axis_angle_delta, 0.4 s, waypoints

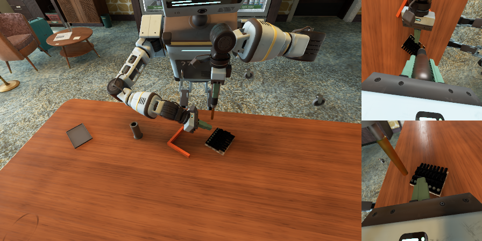R 473 64 85, -2 87 -50, 100 2 0, 0. L 446 77 281, 0 -1 -100, -100 5 0, 34. Base. Camera 997 17 717, -66 -11 -74, -10 99 -5

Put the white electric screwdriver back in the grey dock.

right position: -0.8 -14.2 3.9; rotation: 0.24 0.64 0.73 0.3; gripper: 0.0
left position: 5.3 -12.8 1.0; rotation: 0.01 -1.00 0.00 0.2; gripper: 0.0
base: 0.0 0.0 0.0
